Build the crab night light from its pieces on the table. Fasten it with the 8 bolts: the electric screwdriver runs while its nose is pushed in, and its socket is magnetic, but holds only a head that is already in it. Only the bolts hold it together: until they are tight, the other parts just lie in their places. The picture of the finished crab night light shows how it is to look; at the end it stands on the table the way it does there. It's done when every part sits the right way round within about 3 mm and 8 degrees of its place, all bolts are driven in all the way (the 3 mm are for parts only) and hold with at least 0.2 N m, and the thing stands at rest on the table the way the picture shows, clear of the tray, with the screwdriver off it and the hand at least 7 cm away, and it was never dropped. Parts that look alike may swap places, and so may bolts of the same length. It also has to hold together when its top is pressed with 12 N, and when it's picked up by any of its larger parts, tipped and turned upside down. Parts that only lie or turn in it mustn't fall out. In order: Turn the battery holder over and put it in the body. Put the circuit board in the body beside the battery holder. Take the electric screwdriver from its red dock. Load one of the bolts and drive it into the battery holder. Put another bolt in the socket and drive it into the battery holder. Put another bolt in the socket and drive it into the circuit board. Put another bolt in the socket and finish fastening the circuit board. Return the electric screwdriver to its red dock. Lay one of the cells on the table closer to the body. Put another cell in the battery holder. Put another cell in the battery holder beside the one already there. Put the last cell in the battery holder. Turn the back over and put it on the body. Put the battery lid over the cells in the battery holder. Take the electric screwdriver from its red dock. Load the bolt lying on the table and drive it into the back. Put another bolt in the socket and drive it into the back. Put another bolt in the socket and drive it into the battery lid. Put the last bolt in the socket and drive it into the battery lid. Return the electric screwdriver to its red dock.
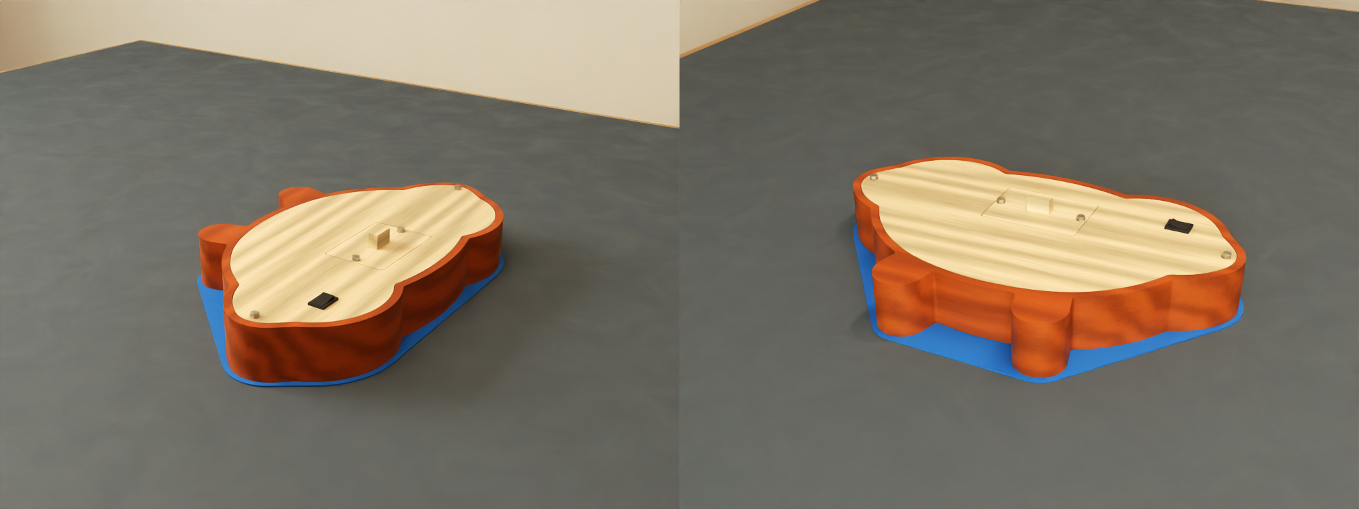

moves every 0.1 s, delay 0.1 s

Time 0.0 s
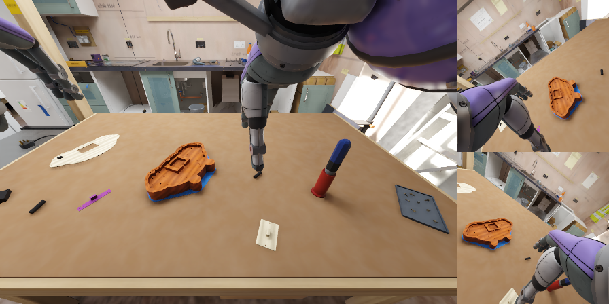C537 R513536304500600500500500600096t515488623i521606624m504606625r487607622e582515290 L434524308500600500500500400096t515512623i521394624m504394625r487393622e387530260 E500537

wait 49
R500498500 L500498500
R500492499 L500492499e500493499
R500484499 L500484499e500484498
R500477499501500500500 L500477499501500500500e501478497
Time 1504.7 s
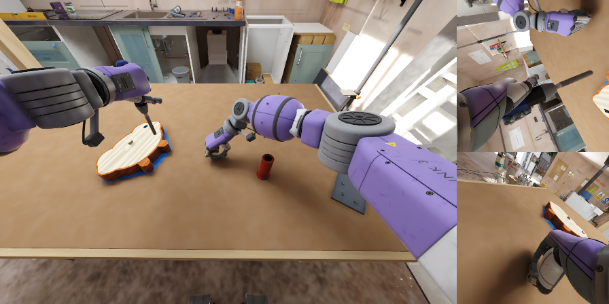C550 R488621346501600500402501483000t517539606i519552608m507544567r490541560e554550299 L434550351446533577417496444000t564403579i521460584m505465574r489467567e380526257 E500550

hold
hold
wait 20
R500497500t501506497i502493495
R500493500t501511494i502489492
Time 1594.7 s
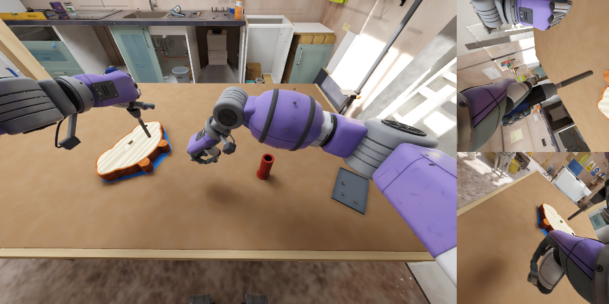C550 R483599324515599507401515509000t517540606i519552609m506545563r490543556e568552296 L430553352467534588406500465000t563403579i521463582m505467571r489469564e376528245 E500550

R507492501507485505500
R507492501507485505500
R507491501508484505500
R506491501509484505500
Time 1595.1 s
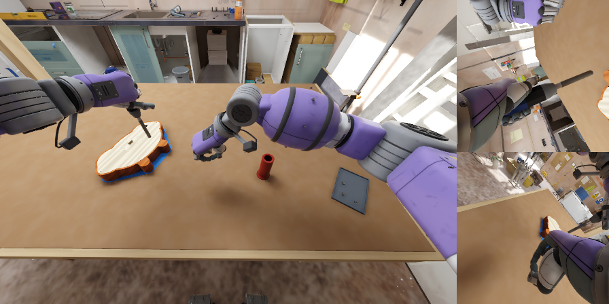C550 R485596325504598521401507487000t517540606i519552609m506545563r490543556e574552294 L430553352467534588406500465000t563403579i521463582m505467571r489469564e376528245 E500550

R507490501509486505500 L506499501498501498500
R506489501509486505500 L514498503497502495500
R507490501510486505500 L524495507495504492500
R507490501511487505500 L531494509493506490500
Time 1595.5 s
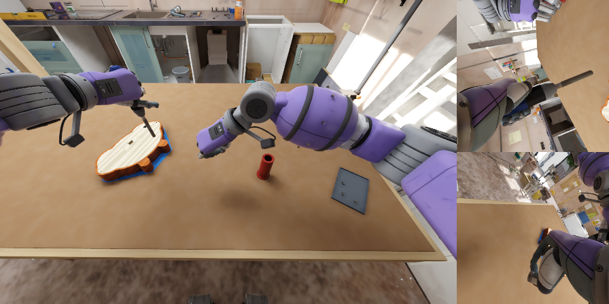C550 R488591326491594534406503466000t517540606i519552609m506545563r490543556e580552292 L434553353471538588406504467000t563403579i521463582m505467571r489469564e376528247 E500550

R506489501511487505500i503486489 L538493511492507488500m500498494
R506488501511487505500 L541493512491508487500
R506488500512487505500 L542494513490508486500
R505489500512488505500 L541494513491508487500
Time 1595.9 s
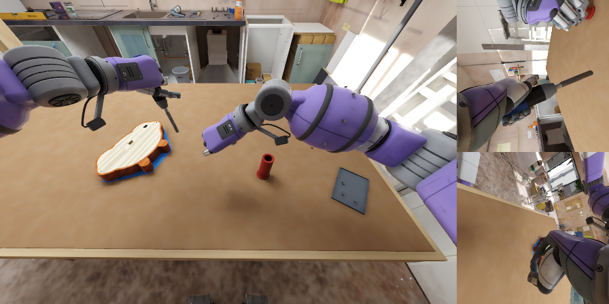C550 R490586327476585546414504449000t517540606i519552609m506545563r490543556e586552289 L451551359488552585405518476000t563403579i521463582m505467571r489469564e380526258 E500550

R505489501512489504500e511497494 L541494512491507487500e518489528
R505489501511490504500 L541494511491507487500
R504491500508492503500 L536496508493506489500
R503494500505494502500 L527500505495505491500
